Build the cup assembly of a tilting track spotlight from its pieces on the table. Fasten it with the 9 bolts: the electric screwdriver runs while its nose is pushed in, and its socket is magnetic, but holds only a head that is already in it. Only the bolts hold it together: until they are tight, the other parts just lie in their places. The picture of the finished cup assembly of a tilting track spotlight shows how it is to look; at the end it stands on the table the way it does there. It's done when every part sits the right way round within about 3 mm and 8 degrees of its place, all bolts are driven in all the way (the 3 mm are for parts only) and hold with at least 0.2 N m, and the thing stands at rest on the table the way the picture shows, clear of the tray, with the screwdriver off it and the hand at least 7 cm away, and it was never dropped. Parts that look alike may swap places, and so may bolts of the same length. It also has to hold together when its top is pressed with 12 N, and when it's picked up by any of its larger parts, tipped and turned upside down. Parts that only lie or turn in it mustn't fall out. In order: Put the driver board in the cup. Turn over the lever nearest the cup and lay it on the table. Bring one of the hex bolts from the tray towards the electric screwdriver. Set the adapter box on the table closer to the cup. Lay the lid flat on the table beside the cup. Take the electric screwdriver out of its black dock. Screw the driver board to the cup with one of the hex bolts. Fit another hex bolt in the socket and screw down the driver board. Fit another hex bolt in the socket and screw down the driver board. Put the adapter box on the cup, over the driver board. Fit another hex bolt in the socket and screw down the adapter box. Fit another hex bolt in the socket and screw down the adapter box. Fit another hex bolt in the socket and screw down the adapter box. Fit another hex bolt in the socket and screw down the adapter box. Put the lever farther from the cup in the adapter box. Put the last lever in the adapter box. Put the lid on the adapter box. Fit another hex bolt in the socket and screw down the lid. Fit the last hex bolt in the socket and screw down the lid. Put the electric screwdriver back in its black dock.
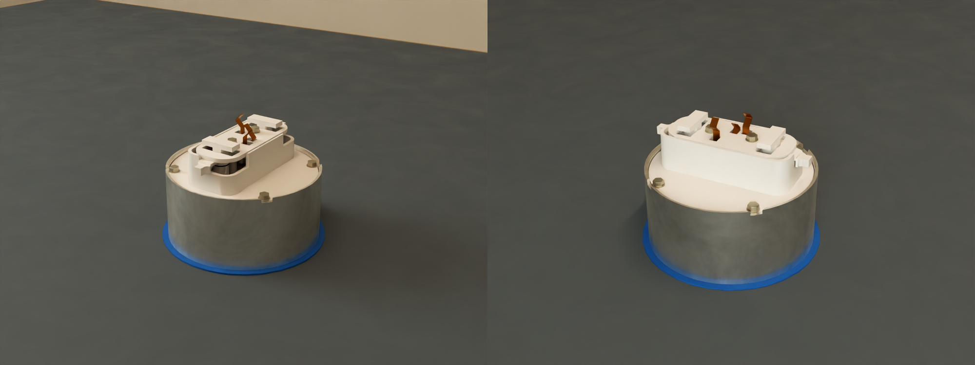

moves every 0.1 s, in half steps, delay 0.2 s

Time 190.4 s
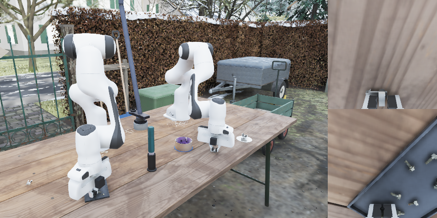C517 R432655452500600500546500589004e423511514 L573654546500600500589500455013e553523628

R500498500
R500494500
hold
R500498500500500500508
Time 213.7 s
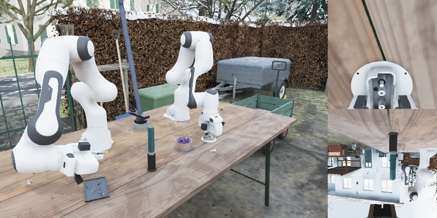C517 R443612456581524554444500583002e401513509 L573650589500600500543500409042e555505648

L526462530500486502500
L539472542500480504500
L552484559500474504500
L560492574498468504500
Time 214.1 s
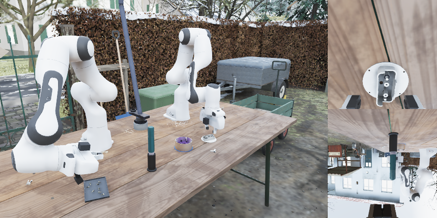C517 R443612456581523554444500583002e401513509 L578642596499600499551500414072e554500657

L561496582498464504500
L561498582498464502500
L559498582498464502500
L559496584498462502500
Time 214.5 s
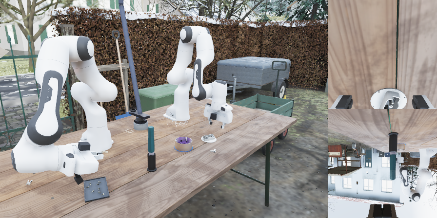C517 R443612456581523554444500583002e401513509 L591641612497600496571500429080e555498665

L557494586498462502500
L553498589498462502500
L550502593498462502500
L548506595496462502500
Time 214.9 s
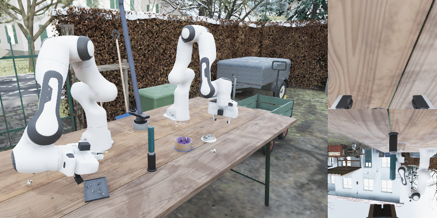C517 R443612456581523554444500583002e401513509 L603640631496600493588500452080e556496672

L542506595496462502500
L534506596498462502500
L532506596498462500500
L534506596498462500500
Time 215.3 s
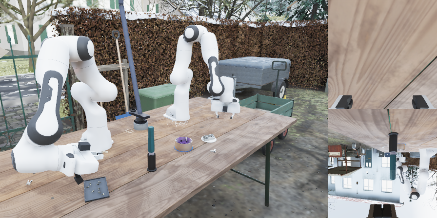C517 R443612456581524554444500583002e401513509 L612641651497599488598500479080e559496677

L534504596496462500500
L530502598496462500500
L524500600498464500500
L522500602498464500500
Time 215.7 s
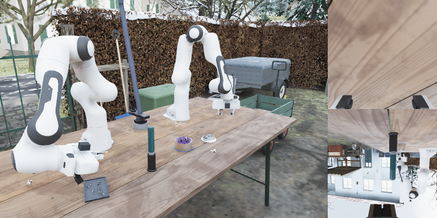C517 R443612456581524554444500583002e401513509 L619642672501599485600500507080e562496682

L518500601496462498500
L514502599496462498500
L512502601496464498500
L512500603498464498500
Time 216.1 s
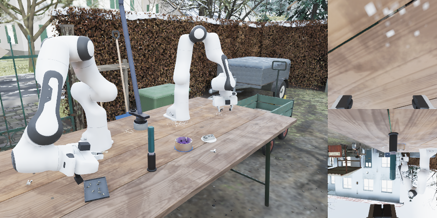C517 R443612456581524554444500583002e401513509 L622642694507598483594500534080e565496688

L510498605498464498500
L504496604496464498500
L502498604496464498500
L502500600498466498500
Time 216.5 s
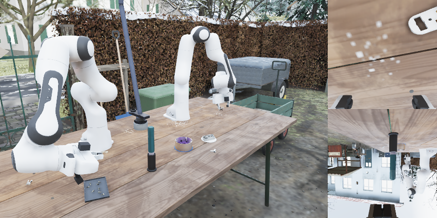C517 R443612456581524554444500583002e401513509 L624642717513598482581500558080e567497694

L500506590498470498500
L499510578498472496500
L498520558500480498500
L502526538500486498500
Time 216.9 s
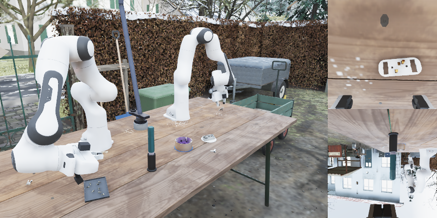C517 R443612456581524554444500583002e401513509 L624643736519597484566500575080e571500700

L503528516
L504526504
L504516496
L500506498
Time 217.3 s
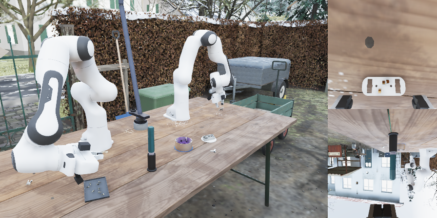C517 R443612456580524554444500583002e401513509 L624648741520597485561500579080e578504703

hold
hold
L500500500
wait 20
L504506500
L506512500
L508520498
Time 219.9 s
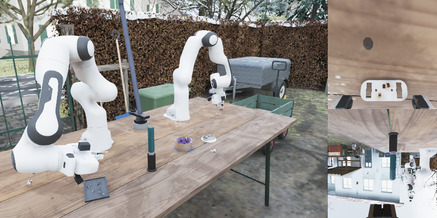C517 R443612456581524554444500583002e401513509 L625649741520597485561500579080e579505703

L510522497500498500500
L506520496
L504510498
L502504498
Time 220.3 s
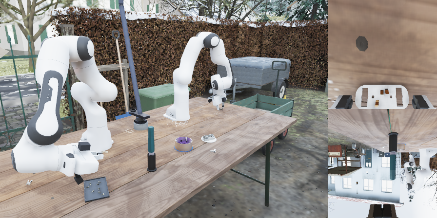C517 R443612456580524554444500583002e401513509 L626654740520597485560500580080e584508704

hold
L500500500
L500500500500500500460
L500500500500500500460
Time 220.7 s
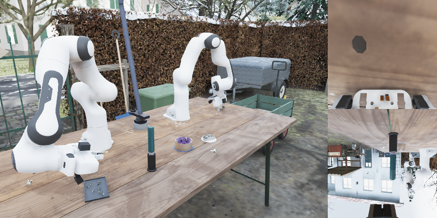C517 R443612456581524554444500583002e401513509 L627655740520597485560500580080e584508704

L500500500500500500460
L500500500500500500460
L500500500500500500490
L500500500500500500490
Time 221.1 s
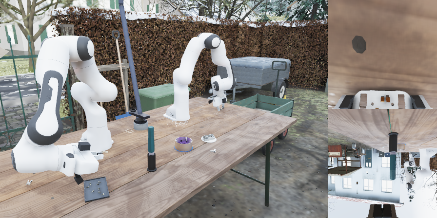C517 R443612456581524554444500583002e401513509 L627655740520597485560500580072e584509704

L500500500500500500490
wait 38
L500496500
L500488500
L502478494
L505468486502500502500
L512468469504498504500
L519472447504494504500
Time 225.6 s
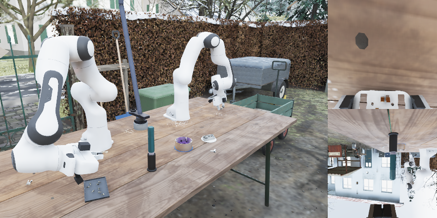C517 R443612456581524554444500583002e401513509 L627651739520597485560500580072e580506702

L521484423506492506500
R498500500500500498500 L520492407505492508500
L518498397507492510500
R500500500 L521498393507490510500
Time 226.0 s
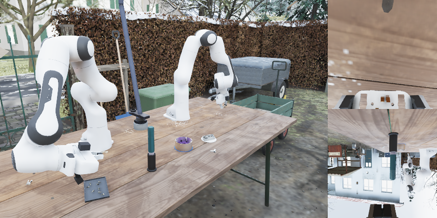C517 R443612456581524554444500583002e401513509 L631646726517598489556500583072e577502694

L517500391507490512500
L515500391505490512500
L511500390505488510500
L502500394505488510500
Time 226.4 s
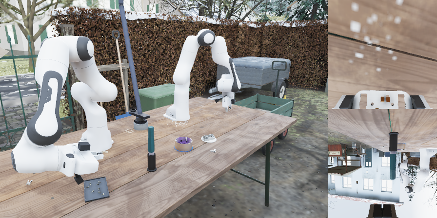C517 R443612456581523554444501583002e401513509 L635646704508600495549500587072e576502681

L494500395505488512500e478502439
L486498395505488514500
L476498394507488514500
R500500500 L468498398505488514500
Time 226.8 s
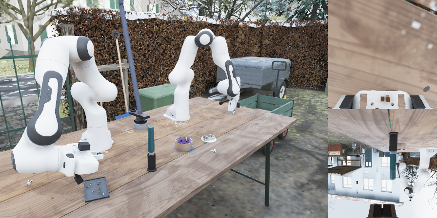C517 R443612456581523554444501583002e401513509 L635646681499600500541500591072e572503669

L460500401505488514500
L454502403503488516500
L444502404503488516500
L435498410503486516500
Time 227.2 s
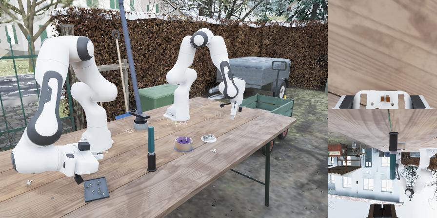C517 R443612456581523554444501583002e401513509 L628646659489599504531500595072e566503661

L429498416503486514500
L425500419503488516500
L420500425501488516500
L418500431501488516500
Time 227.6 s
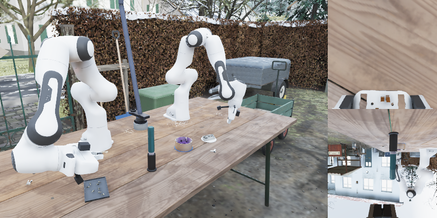C517 R443612456581523554444501583002e401513509 L614646640477597505521500598072e560502657

L414500439501488514500
L409500444501488514500
L405500450499488514500
L405498452499490514500
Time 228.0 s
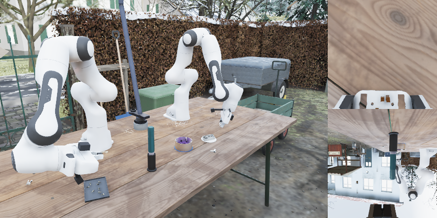C517 R443612456581523554444501583002e401513509 L596646625467594504512499599072e555501656

L404496458499490514500
L400496462499490514500
L398498466499490514500
L394498469499490512500
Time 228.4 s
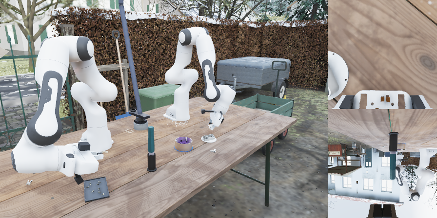C517 R443612456581523554444501583002e401513509 L575646615458591502504500600072e550500656

L391496473499490512500
L389494473497492512500
L391494475497492512500
L393494477499492512500
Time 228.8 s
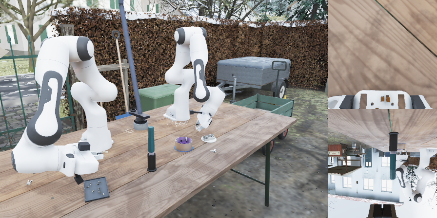C517 R443612456581523554444501583002e401513509 L552645608450587498496500600072e544499656

L397498478499492510500e464502492
L403502480497492510500
L419508487498494508500
L438516490498496506500
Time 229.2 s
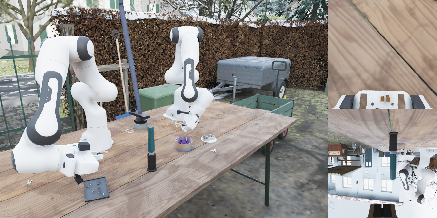C517 R443612456581523554444501583002e401513509 L529645603444583494490500599072e537499654

L462524496500496504500
L482528499
L494524500
L502518500
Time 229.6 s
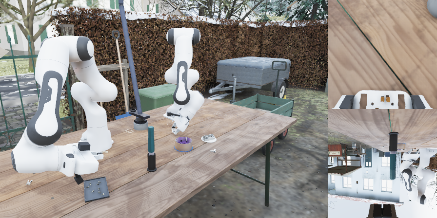C517 R443612456581523554444501583002e401513509 L517649602441580492486500599072e534502649

L504510500
hold
hold
hold
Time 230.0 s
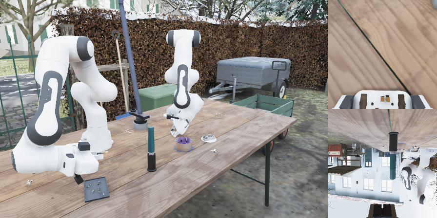C517 R443612456581523554444501583002e401513509 L517652602441580492486500599072e534504646

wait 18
L500502500
L500504500
L502506500
L502504498
hold
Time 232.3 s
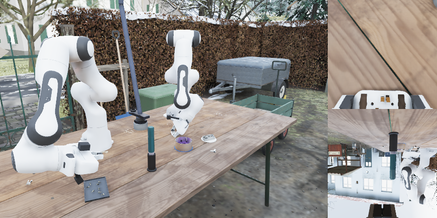C517 R443612456581523554444501583002e401513509 L517653602441580492486500599072e534504645

L500502500500500500514
hold
hold
hold
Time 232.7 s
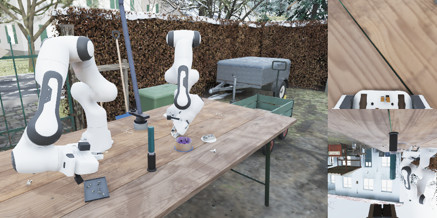C517 R443612456581523554444501583002e401513509 L517653601441580491486500599080e534505645

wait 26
L502500500
L504496502
L506490502
L514480503
L520470499498502500500
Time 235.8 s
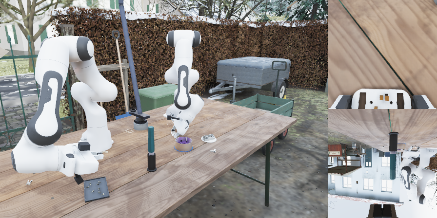C517 R443612456581523554444501583002e401513509 L518652602441580492486500599080e534504646

L521456491496506500500
L515446479490512499468
L508436462484520497500
L497434448480528495500
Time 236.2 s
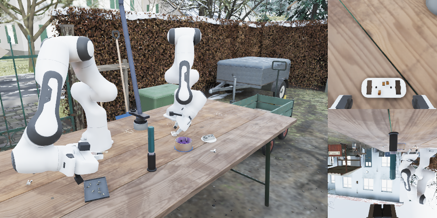C517 R443612456581523554444501583002e401513509 L522643600441580491491504599078e536499654

L484430431476534495500
L477432422472540494500
L471434418472542492500
L471436418472540492500
